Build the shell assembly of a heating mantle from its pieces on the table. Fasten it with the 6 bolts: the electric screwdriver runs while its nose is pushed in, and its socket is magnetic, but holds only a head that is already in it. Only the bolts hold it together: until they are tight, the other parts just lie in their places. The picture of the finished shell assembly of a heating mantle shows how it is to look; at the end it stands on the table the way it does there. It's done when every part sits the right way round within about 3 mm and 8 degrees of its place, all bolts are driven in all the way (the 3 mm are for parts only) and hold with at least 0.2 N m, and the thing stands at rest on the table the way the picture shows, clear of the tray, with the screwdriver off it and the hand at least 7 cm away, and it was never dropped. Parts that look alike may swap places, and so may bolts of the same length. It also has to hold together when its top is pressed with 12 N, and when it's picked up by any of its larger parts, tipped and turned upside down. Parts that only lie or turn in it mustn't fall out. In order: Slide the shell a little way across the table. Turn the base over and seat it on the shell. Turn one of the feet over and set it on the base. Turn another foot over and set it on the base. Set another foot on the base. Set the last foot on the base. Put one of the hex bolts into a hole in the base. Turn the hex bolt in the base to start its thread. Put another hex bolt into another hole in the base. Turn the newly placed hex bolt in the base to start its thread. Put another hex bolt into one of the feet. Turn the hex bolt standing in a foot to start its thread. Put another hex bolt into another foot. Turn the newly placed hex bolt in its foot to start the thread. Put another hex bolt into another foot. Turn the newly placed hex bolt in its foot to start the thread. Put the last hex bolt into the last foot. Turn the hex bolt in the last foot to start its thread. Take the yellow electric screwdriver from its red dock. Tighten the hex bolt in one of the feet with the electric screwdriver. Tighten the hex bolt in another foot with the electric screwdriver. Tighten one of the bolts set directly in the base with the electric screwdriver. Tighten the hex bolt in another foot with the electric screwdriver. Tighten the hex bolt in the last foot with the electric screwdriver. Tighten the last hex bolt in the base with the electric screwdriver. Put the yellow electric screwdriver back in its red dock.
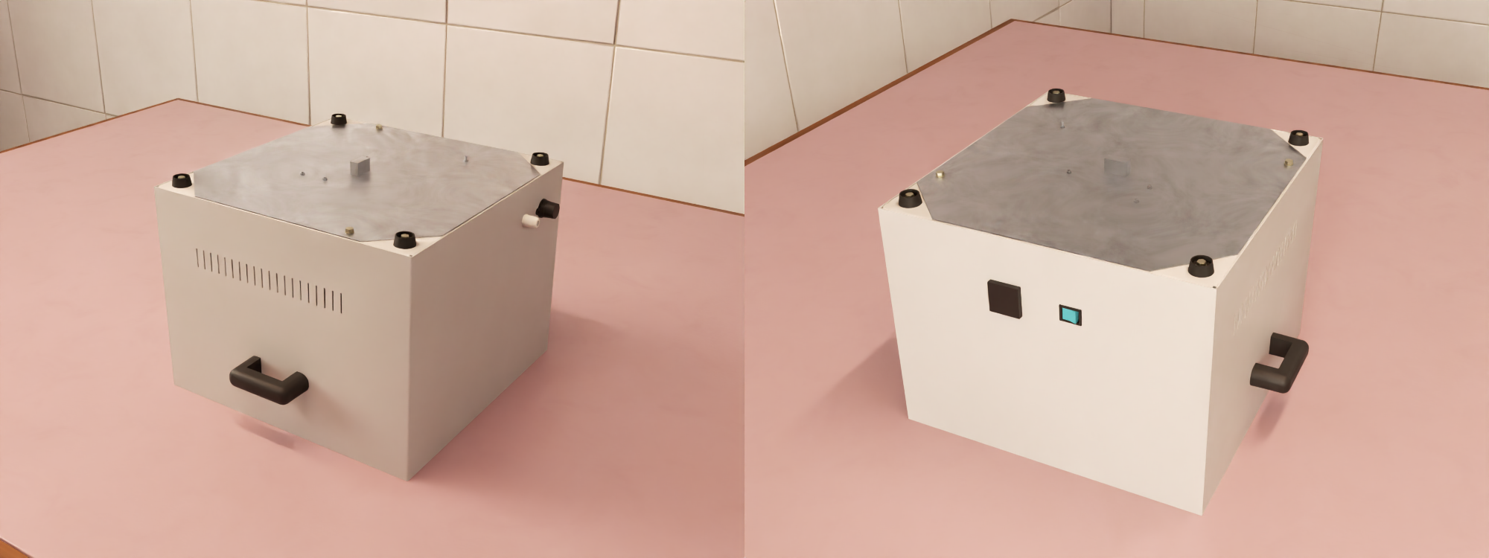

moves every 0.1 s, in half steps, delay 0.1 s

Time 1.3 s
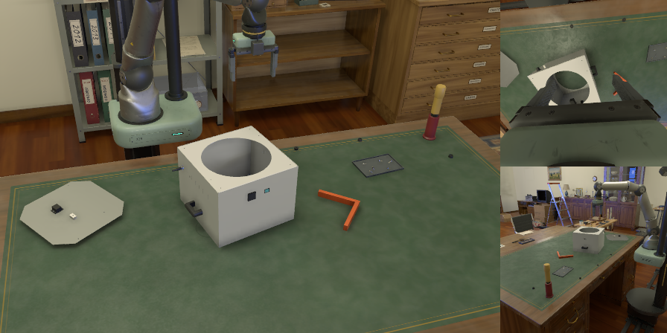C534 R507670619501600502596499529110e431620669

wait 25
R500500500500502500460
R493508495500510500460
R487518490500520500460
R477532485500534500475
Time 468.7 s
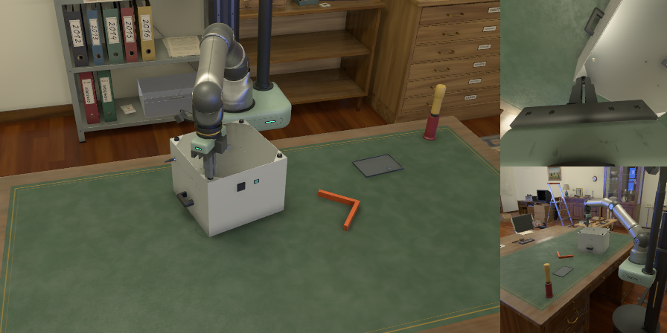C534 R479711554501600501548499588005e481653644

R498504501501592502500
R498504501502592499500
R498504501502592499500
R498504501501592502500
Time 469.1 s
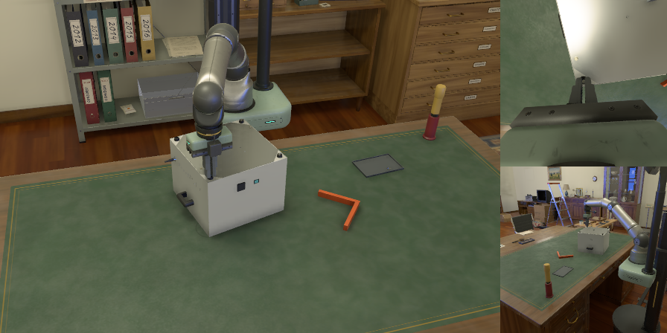C534 R479711553501600501593498536005e484653644

R498504501501594502500
R498504501500594500500
R498504501502592499500
R500504500502592499500
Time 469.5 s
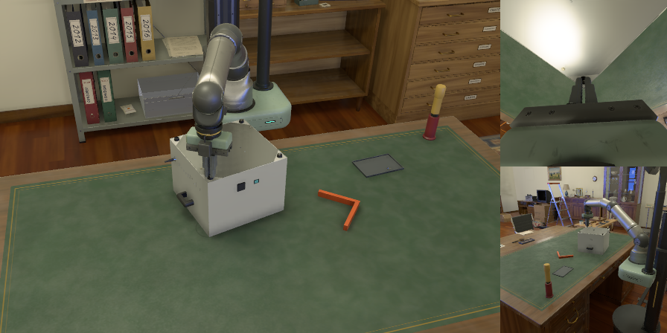C534 R479711553502600500595498468005e487653644

R500504500501592502500
R500504500501594502500
R497504500500594500500
R497504500500592500500
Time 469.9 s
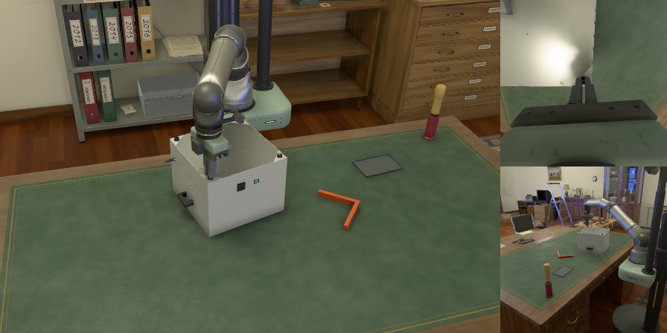C534 R479711553502600500552499414005e489654643

R497504500500592500500
R500504500500592500500
R498504501501594502500
R497504500501594502500
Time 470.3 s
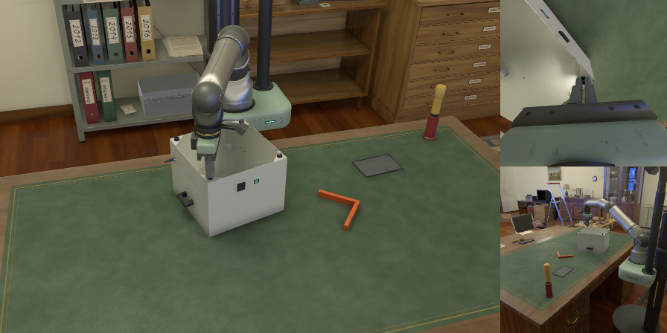C534 R479711553502600498476499403005e492654643

R497504500501592502500
R497504500500592500500
R498504501500592500500
R498504501501592502500
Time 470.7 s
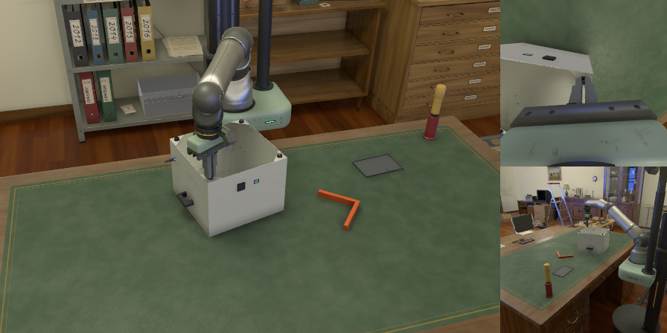C534 R478711553501600498425500434005e494655642

R498504501501592502500
R497504500501570502500
R498504501501532502500
hold
